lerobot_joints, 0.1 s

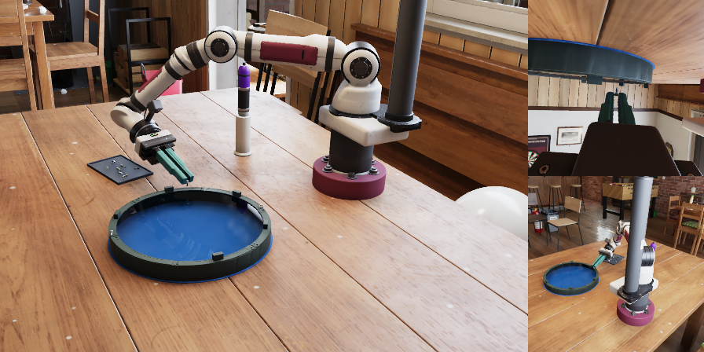R joints 33 79 54 -8 135 -19, 383 -63 66, -23 91 -33, -97 -25 1, 6. Camera 787 1018 585, -44 -80 -41, -88 47 3
{"j1.pos": 33.0, "j2.pos": 79.2, "j3.pos": 54.1, "j4.pos": -8.1, "j5.pos": 134.6, "j6.pos": -18.8, "grip.pos": 8}

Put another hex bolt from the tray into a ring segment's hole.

{"j1.pos": 33.2, "j2.pos": 79.4, "j3.pos": 54.8, "j4.pos": -7.1, "j5.pos": 133.6, "j6.pos": -18.7, "grip.pos": 0}
